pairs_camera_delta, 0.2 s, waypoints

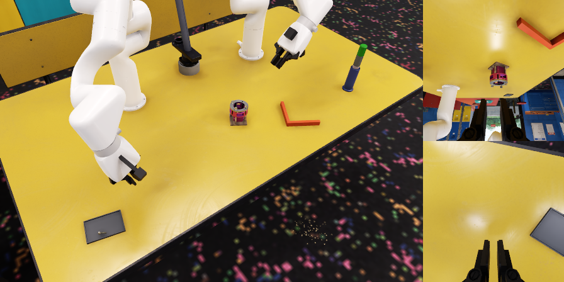R -239 107 993, 25 62 74, -60 70 -39, 10. L 263 -314 1296, -58 78 23, 57 60 -56, 19. Camera 1674, 1 -69 -73

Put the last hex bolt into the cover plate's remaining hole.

R: position x=-28 y=+43 z=-23 rotation rx=-8.4 ry=-14.6 rz=-10.3 | L: position x=+0 y=+1 z=+0 rotation rx=+0.3 ry=+0.0 rz=+0.2
